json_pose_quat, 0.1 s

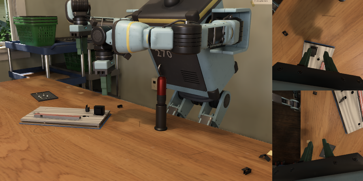R 401 -301 234, 0 1 -100, 94 34 0, 30. L 501 -16 119, -1 3 -100, 83 55 0, 39. Base. Camera 1194 813 409, -69 -67 -26, -70 72 0
{"right": {"position": [0.401, -0.301, 0.234], "rotation": [0.003, -0.575, -0.818, -0.002], "gripper": 0.030}, "left": {"position": [0.501, -0.016, 0.119], "rotation": [0.011, -0.473, -0.881, -0.009], "gripper": 0.039}, "base": [0.000, 0.000, 0.000]}

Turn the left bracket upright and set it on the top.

{"right": {"position": [0.401, -0.300, 0.234]}, "left": {"position": [0.488, 0.029, 0.145], "rotation": [0.022, -0.477, -0.879, -0.017], "gripper": 0.035}}
